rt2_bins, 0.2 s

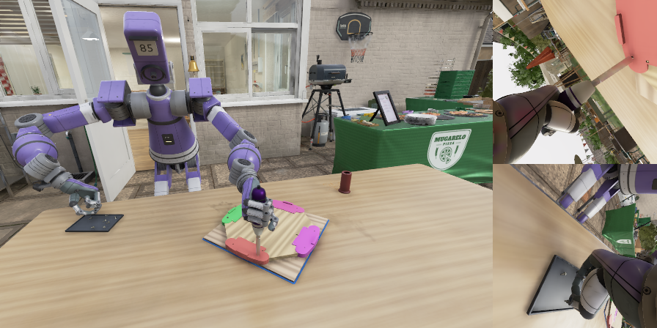R 452 -234 29, 64 31 -70, -68 66 -33, 0, tips 17 39 106, 20 50 107, 6 44 66, -10 42 59. L 804 340 160, 73 68 -8, -68 73 5, 0, tips 35 -63 102, 20 -36 70, 5 -35 69, -9 -32 63. Base. Camera 1214 188 464, -92 17 -36, 19 98 -3

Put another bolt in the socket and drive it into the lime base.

0 128 128 128 128 128 128 255 128 128 128 128 128 128 128 128 128 128 128 128 127 128 121 128 128 128 255 128 128 128 128 128 128 128 128 128 128 128 128 128 128 128
